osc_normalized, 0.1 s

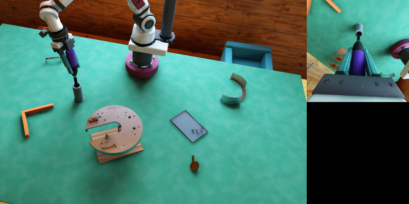R 286 -231 206, 10 27 -96, -94 35 0, 33. Camera 1067 175 1042, -63 -6 -77, -18 98 7

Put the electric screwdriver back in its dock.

[0.001, 0.000, -0.101, 0.000, 0.000, 0.000, 1.00]
